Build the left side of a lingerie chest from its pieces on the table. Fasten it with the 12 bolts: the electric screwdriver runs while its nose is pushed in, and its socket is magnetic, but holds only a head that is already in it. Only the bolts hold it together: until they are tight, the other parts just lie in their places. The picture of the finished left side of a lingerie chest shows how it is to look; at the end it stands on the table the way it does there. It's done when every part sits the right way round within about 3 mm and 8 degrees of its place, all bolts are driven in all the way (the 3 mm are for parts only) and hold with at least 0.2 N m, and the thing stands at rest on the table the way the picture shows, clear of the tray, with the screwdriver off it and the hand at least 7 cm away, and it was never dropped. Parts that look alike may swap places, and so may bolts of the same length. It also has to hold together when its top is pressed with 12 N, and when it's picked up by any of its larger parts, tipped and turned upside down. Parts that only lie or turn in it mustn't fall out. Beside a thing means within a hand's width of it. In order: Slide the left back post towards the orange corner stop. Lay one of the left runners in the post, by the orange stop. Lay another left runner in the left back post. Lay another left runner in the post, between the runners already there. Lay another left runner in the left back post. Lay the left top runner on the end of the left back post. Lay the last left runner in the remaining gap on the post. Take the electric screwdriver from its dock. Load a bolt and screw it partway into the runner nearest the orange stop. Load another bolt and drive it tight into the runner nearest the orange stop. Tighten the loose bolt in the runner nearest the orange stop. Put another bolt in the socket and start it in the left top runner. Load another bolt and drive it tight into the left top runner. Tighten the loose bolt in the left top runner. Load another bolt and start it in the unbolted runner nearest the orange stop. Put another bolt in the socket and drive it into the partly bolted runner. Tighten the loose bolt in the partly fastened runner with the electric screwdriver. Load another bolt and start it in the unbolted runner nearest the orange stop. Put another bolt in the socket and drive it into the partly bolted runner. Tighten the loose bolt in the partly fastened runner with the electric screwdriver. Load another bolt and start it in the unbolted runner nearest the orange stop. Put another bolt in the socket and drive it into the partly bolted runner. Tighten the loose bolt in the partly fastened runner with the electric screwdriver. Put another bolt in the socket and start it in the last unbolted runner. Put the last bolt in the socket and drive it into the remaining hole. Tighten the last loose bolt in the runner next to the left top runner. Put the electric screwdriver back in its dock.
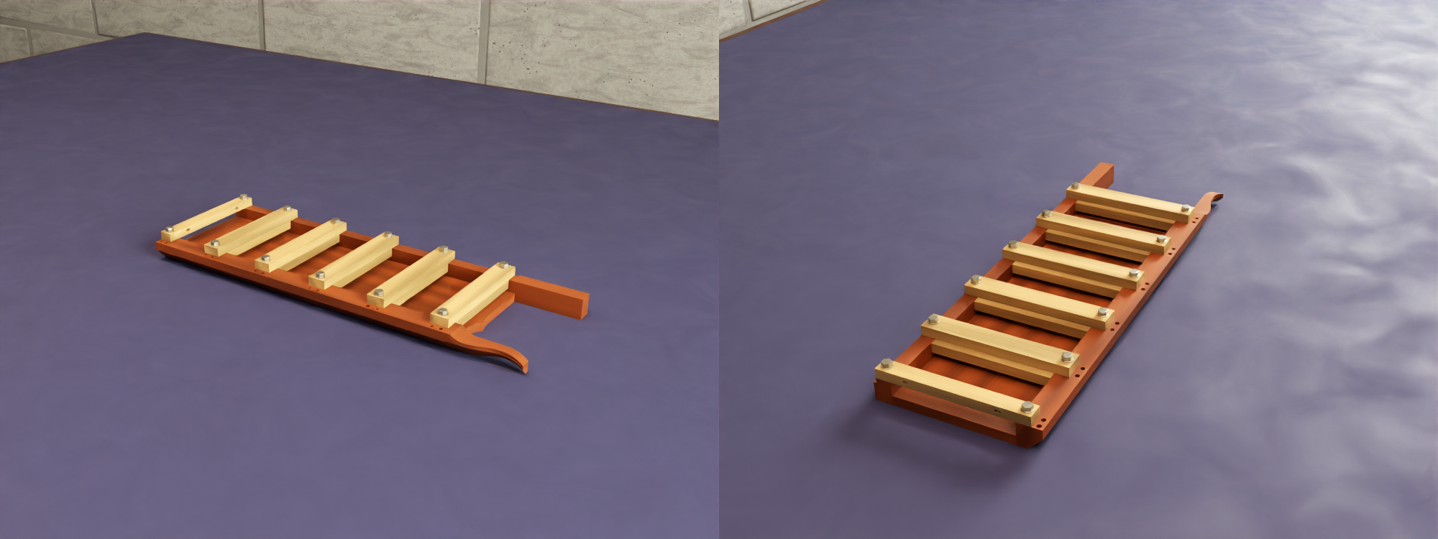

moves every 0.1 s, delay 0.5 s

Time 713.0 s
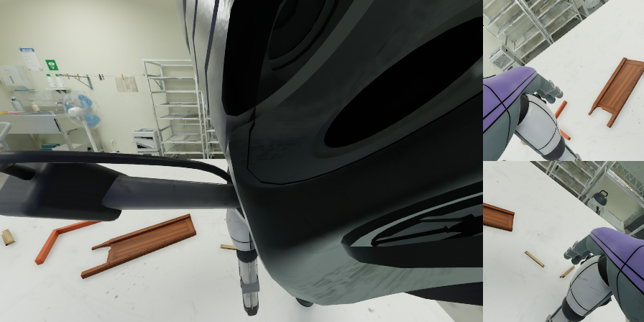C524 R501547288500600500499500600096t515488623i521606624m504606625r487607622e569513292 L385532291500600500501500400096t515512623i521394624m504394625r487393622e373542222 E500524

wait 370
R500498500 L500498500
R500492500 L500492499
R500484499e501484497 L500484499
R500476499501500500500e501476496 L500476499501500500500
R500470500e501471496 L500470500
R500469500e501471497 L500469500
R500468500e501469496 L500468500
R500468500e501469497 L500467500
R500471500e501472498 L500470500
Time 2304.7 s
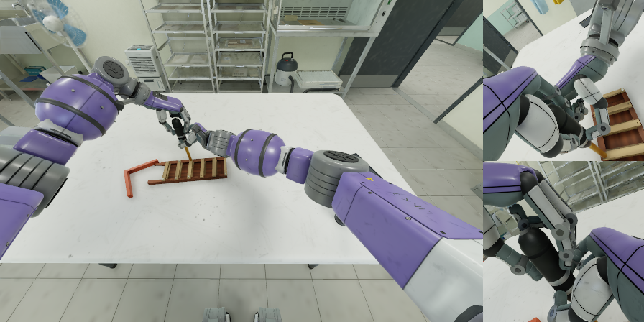C550 R443603363413549502502500600014t518526607i518565607m506545563r490543556e545566295 L446591363506600500407506464021t517475624i524438625m505439625r490457556e409557286 E500550

hold
hold
Lt501478493
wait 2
Lt500477493
hold
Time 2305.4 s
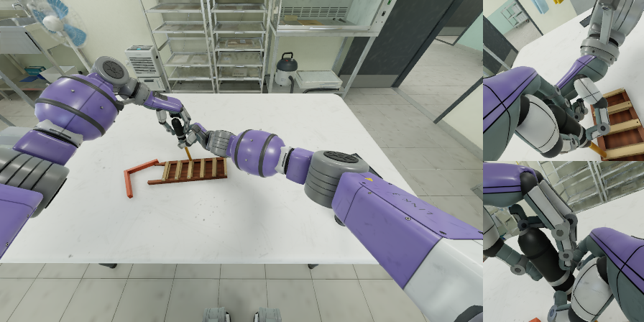C550 R443603363413549502502500600014t518526607i518565607m506545563r490543556e545566295 L446591363506600500407505464022t517475624i524438625m506439625r490457556e409557286 E500550

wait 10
Lt500478493
hold
hold
hold
hold
hold
hold
Lt499478493
hold
Rt499511496i501490496
Rt500500499i500499500
Rt500499500i500501500
Rt500498499i500502500 Lt500477494
Rt499498500i500502500
Rt499497500i500503500 Lt502478494
Rt497493501i499508500m500499504r500499504
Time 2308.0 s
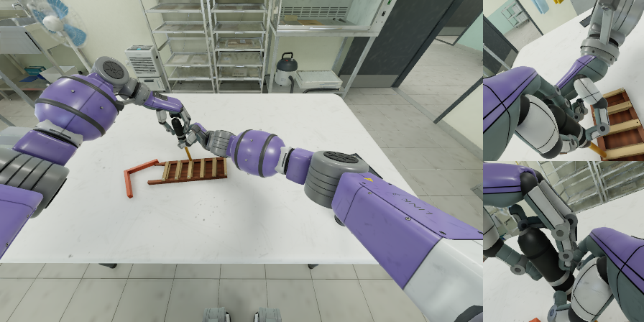C550 R443603363413549502502500600014t518526607i518565607m506545563r490543556e545566295 L446591363506600500407505464022t515476624i524438625m506439625r490457556e409557286 E500550

Rt496493500m500498507r500498506
Rt498497499m500499509r500497507
Rt500501499r500499505
R502500500t501500500i499503501m500501504r500500504
R506500500t500499500i499503500r500500503
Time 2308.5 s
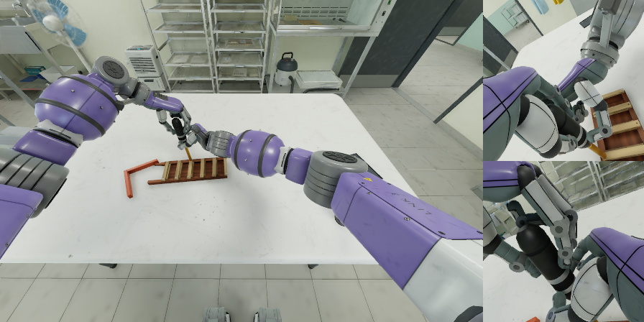C550 R443604363413549502502500600020t518522607i518568607m506545563r490543556e545566295 L446591362506600500407506464022t514475624i524438625m506438626r490457556e409557286 E500550

R512500499m500500502
R519500499
R525500499 L495500496502500497500
R529499499 L486501490507500491500t502478494
R523499499 L478503484511500486500
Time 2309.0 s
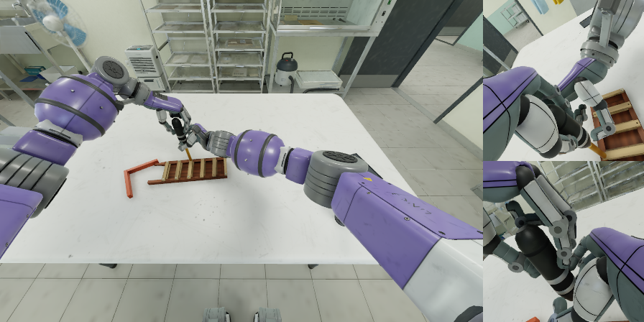C550 R444604363413549502502500600027t516517607i516576608m506543573r490540564e546566295 L446591362506600500407506464022t514475624i524438625m506438626r490457556e409557286 E500550

R512500499 L475505481512500484500
L475507481512500484500
L475509481512500484500i498509497
L481507485509499488500
L490502492505499493500
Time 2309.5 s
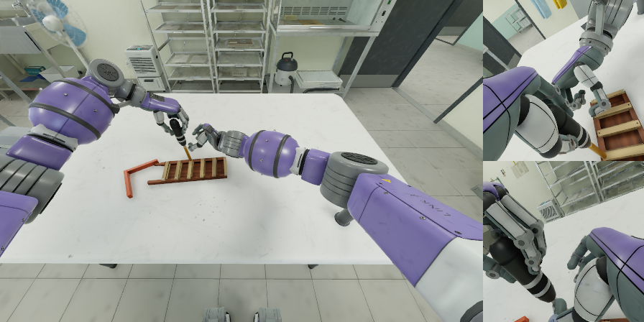C550 R456606362413549503503501600029t516517607i516578607m506543574r490540566e558569293 L443593359514599506408515465022t515475624i524438625m506439626r490457556e403563278 E500550

L499496499501500498500
L500493501
L500491500
L499489499
L503490498499500501500
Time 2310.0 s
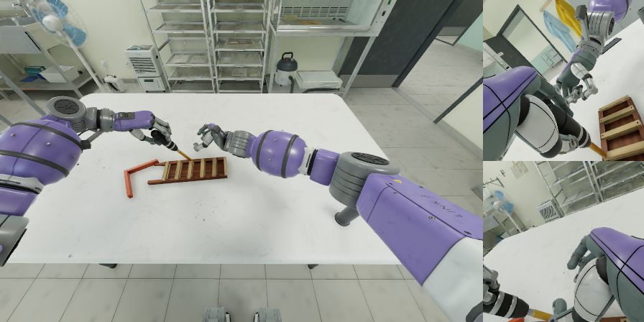C550 R457604363413549502502501600029t516517607i516578607m506543574r490540566e558567294 L433594352536590524415542469022t515475624i524438625m506439626r490457556e396569264 E500550

L508492496497500504500e495492500
L514495492494500508500
L519494488492500511500
L521494486491500512500
L522494487490500513500
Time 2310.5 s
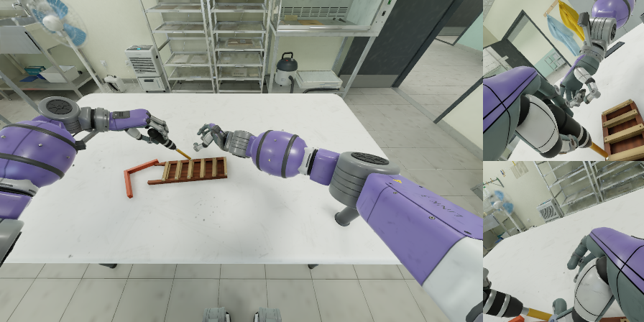C550 R457604363413549502502501600029t516517607i516578607m506543574r490540566e558567294 L432590352538589524415544470022t515475624i524438625m506439626r490457556e395568264 E500550

L520495489491500512500
L519495491492500511500
L516495492494500509500
L514495493495500507500
L510496495496500504500
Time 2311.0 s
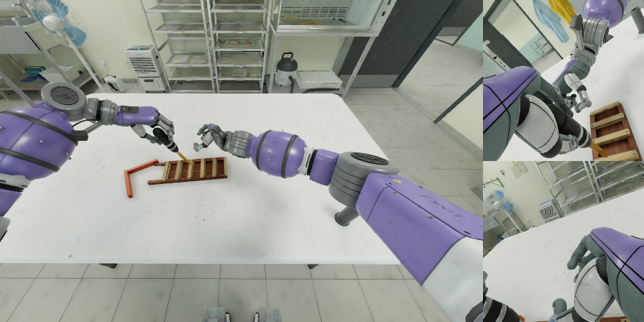C550 R457604363413549502502501600029t516517607i516578607m506543574r490540566e558567294 L439588347524596515410528466022t515475624i524438625m506439626r490457556e393564264 E500550

hold
hold
hold
Lt502478494
hold
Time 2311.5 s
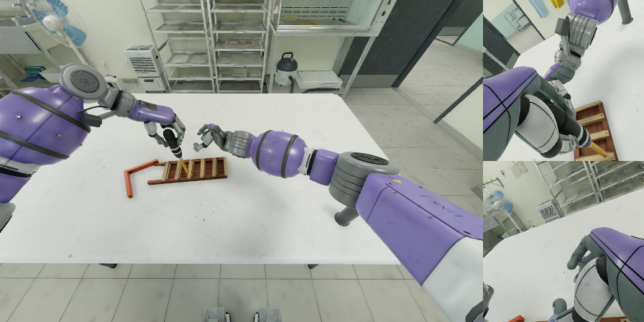C550 R457604363413549502502501600029t516517607i516578607m506543574r490540566e558567294 L447586342506600502407506463022t515475624i524438625m506439626r490457556e395560270 E500550

hold
hold
hold
hold
hold
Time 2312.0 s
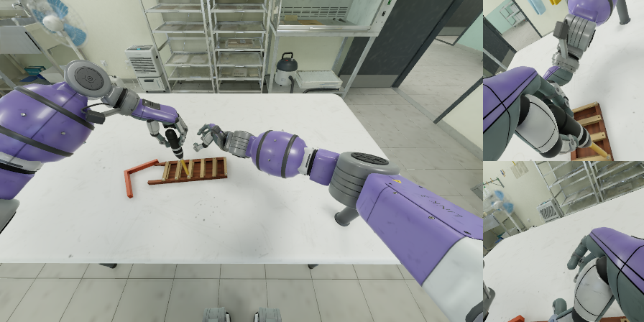C550 R457604363413549502502501600029t516517607i516578607m506543574r490540566e558567294 L449586341505600500407504463022t515475624i524438625m506439626r490457556e396560271 E500550

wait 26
Lt501478493
hold
hold
hold
Lt501478494
hold
hold
hold
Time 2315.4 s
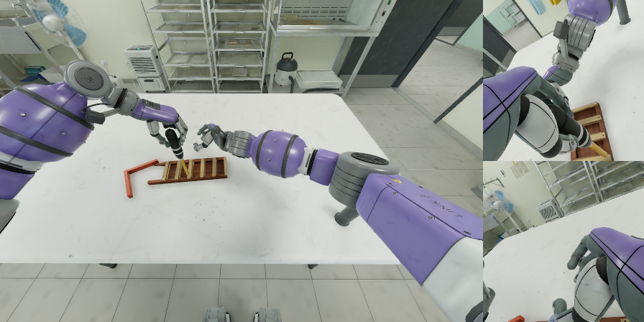C550 R457604363413549502502501600029t516517607i516578607m506543574r490540566e558567294 L449586341505600500407504463022t515475624i524438625m506438626r490457556e395560271 E500550

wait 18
R502500498 L498499500
R507500492 L491499500500501496500
R514500484 L483499501499501492500
R521499476e531508488 L477499502498501487500
R526499471 L474499503498501485500
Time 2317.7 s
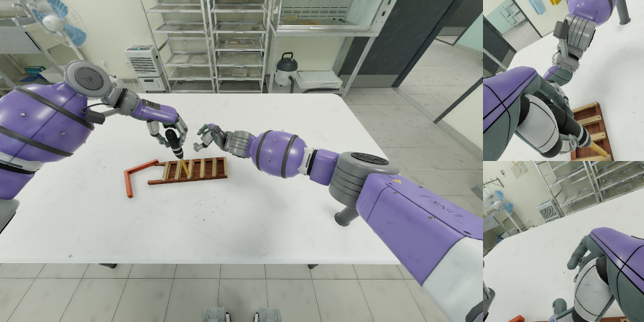C550 R457604363413549502502501600029t516517607i516578607m506543574r490540566e558567294 L449586341505600500407504463022t515475624i524438625m506439626r490457556e395560271 E500550

R526498470 L475500503499502485500
R524499471 L478501503499502486500
R522499475500499501500 L484505502498501488500
R520500479 L490508501498501490500
R515499484 L495511501499501494500
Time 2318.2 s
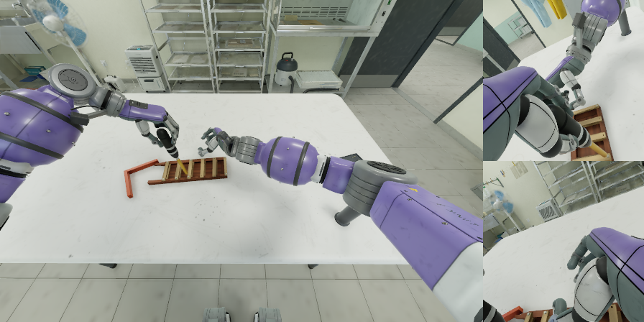C550 R463604355413549502503500600029t516517607i516578607m506543574r490540566e566569291 L442585342518598498408516464022t515475625i524438625m506439626r490457556e394560269 E500550

R511499488 L498512500
R506500494e508497498
R502500498 L500502500
hold
hold
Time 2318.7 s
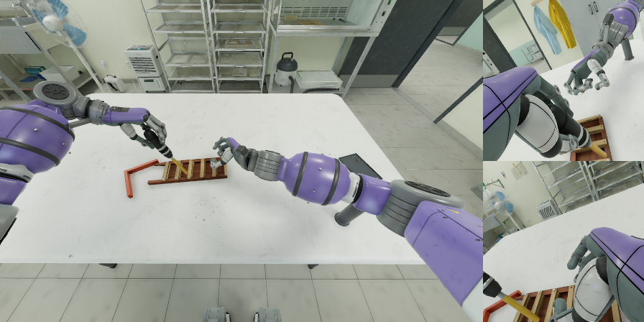C550 R475603342413549502502500600029t516517607i516578607m506543574r490540566e583574281 L434588343540592495413536466022t515475625i524438625m506439626r490457556e396563268 E500550

hold
hold
hold
hold
hold
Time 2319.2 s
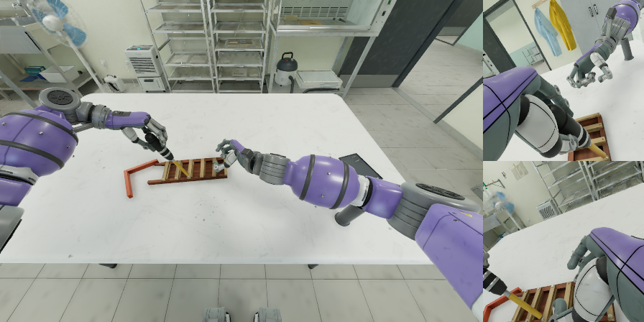C550 R477603340412548502502500600029t516517607i516578607m506543574r490540566e585573280 L434590343540592495413536466022t515475625i524438625m506439626r490457556e396564268 E500550

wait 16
Li498510497
hold
hold
hold
hold
hold
hold
hold
hold
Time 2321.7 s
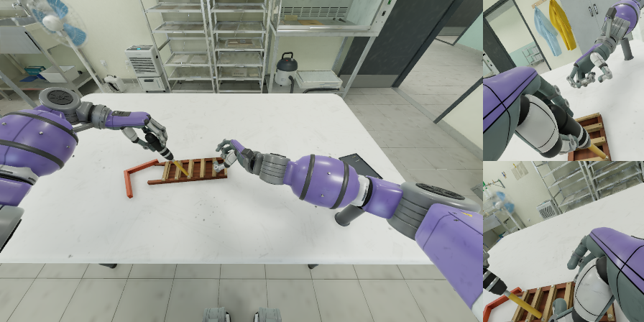C550 R477603340413548502502500600029t516517607i516578607m506543574r490540566e585573280 L434590343540592495413536466022t515475625i524438625m506439626r490457556e396564268 E500550

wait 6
L500501499
L501502498
L501502498
L500502499
L499503499
L500503499
L501502499
L501501500
L501502500
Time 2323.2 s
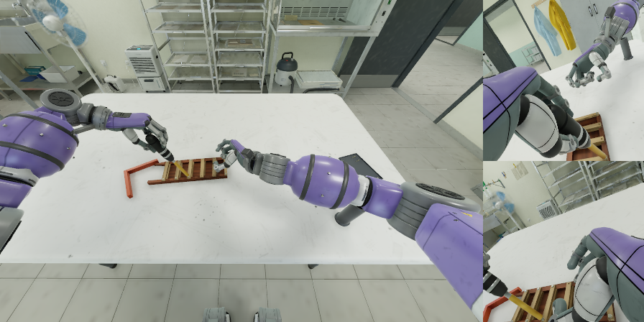C550 R477603340413548502502500600029t516517607i516578607m506543574r490540566e585573280 L434591342540592495413536466022t515475625i524438625m506439626r490457556e396565268 E500550

L502501500
hold
hold
hold
hold
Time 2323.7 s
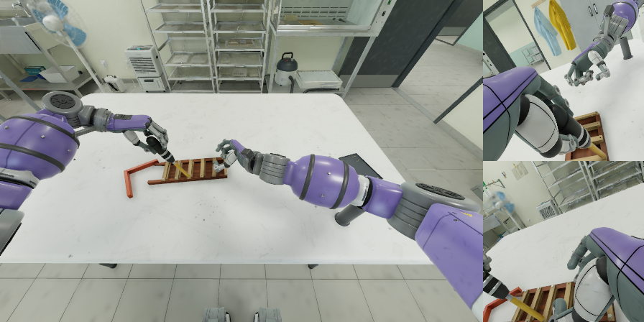C550 R477603340413548502502500600029t516517607i516578607m506543574r490540566e585573280 L434592342540592495413536466022t515475625i524438625m506439625r490457556e396565267 E500550

hold
hold
hold
hold
hold
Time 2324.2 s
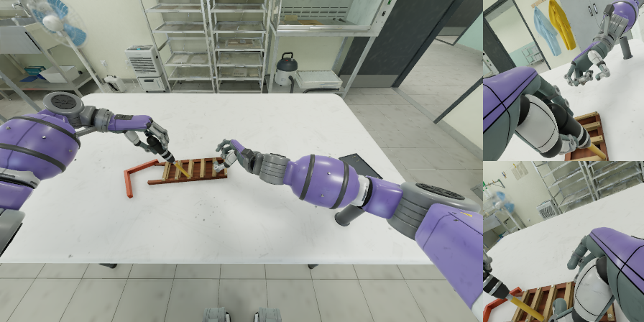C550 R477603340413548502502500600029t516517607i516578607m506543574r490540566e585573280 L435592342540592495413536466022t515475625i524438625m506439625r490457556e396565267 E500550

hold
hold
Lm500510496
hold
Li498510496
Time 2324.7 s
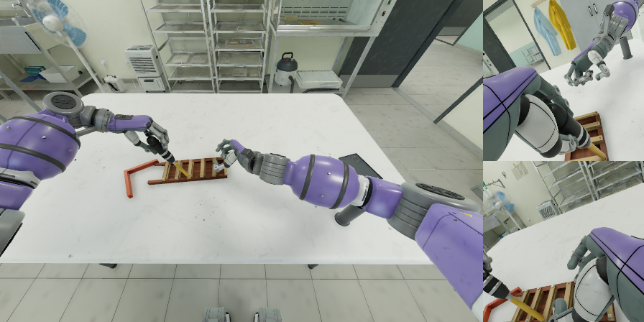C550 R477603340413548502502500600029t516517607i516578607m506543574r490540566e585573280 L435592342540592495413536466022t515475625i524438625m506439625r490457556e396565267 E500550

hold
Lt502477493
hold
hold
hold
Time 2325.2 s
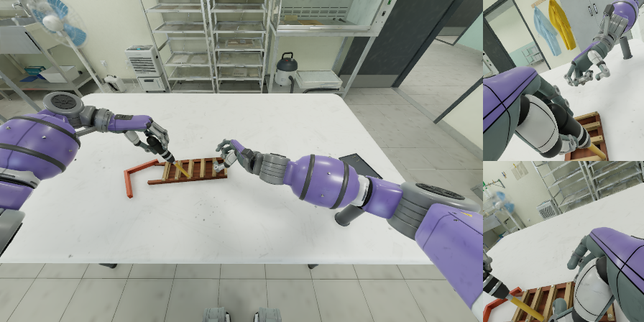C550 R477603340413548502502500600029t516517607i516578607m506543574r490540566e585573280 L435592342540592495413536466022t515475625i524438625m506439626r490457556e396565267 E500550

hold
hold
hold
Lt503478494
hold
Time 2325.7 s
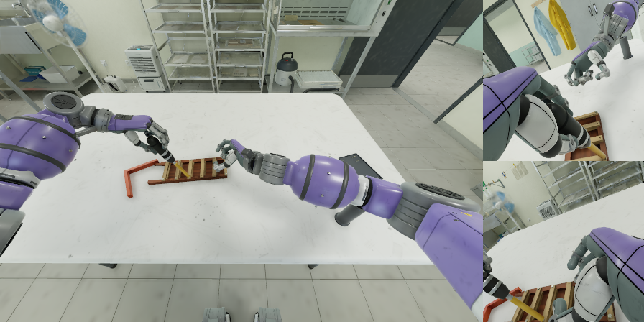C550 R477603340413548502502500600029t516517607i516578607m506543574r490540566e585573280 L435593342540592495413536466022t515475624i524438625m506439626r490457556e396565267 E500550

hold
hold
hold
hold
Lt501478494
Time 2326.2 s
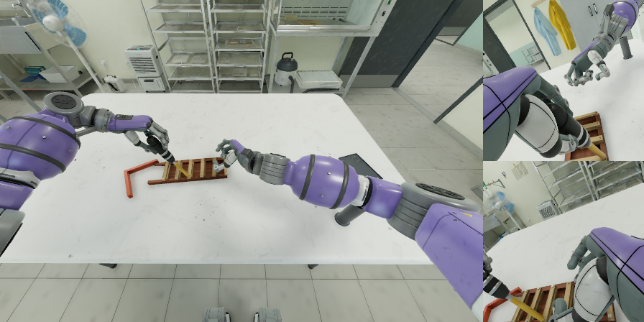C550 R477603340413548502502500600029t516517607i516578607m506543574r490540566e585573280 L435593342540592495413536466022t515475624i524438625m506439626r490457556e396565267 E500550

hold
hold
hold
L502500500e497497498
L511498499501500506500
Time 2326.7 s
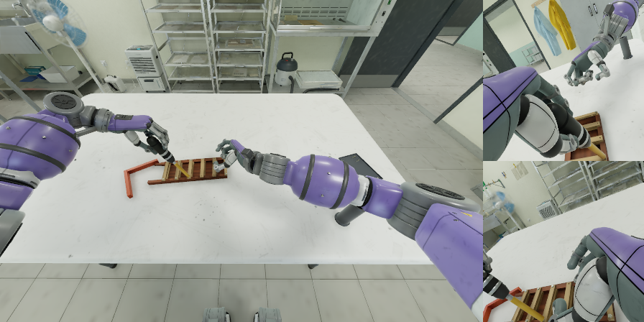C550 R477603340413548502502500600029t516517607i516578607m506543574r490540566e585573280 L435593342540592495413536466022t516475624i524437625m506439626r490457556e396565267 E500550

L520496497502500513500
L527495497502500517500
L528496498502500518500
L528497499503500517500
L525499499503500515500
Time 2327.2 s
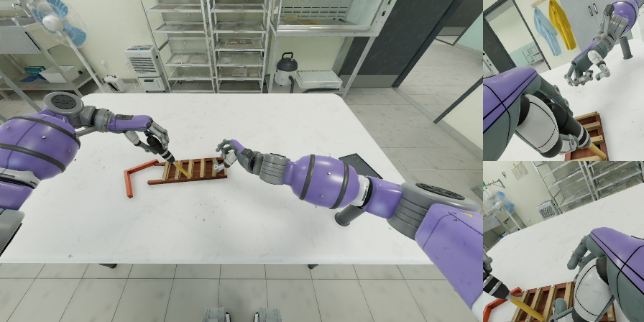C550 R477603340413548502502500600029t516517607i516578607m506543574r490540566e585573280 L435592342539592495413535466022t515475624i524438625m506439626r490457556e395564267 E500550

L516499500502500509500
hold
hold
hold
hold
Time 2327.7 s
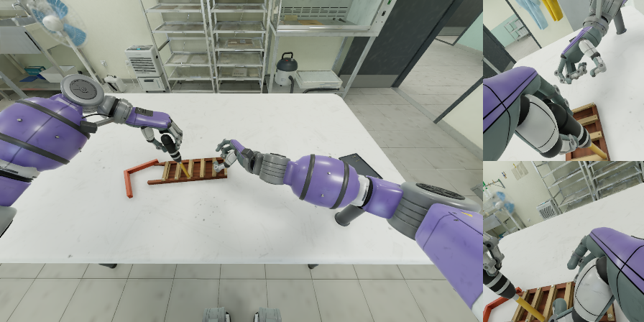C550 R477602340412548502502500600029t516517607i516578607m506543574r490540566e585573280 L447590341510600499406509467022t515475624i524438625m506439626r490457556e395561270 E500550

hold
hold
hold
hold
hold
